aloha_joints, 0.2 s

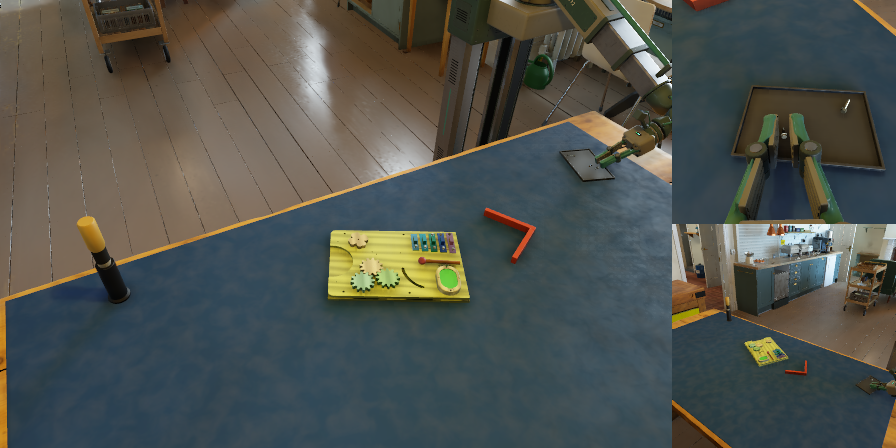R joints -3 64 98 98 -59 -90 -60, 597 -171 31, -19 -86 -47, -98 21 0, 10. Torso joints 693. Base. Camera 1315 -1388 872, -66 33 -67, 45 89 0
[-0.045, 1.119, 0.098, 0.098, -1.022, -1.571, -1.055, 0.11, 0.693, 0.000, 0.000, 0.000]

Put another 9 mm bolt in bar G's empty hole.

[-0.046, 1.114, 0.095, 0.095, -1.039, -1.540, -1.065, 0.11, 0.693, 0.000, 0.000, 0.000]
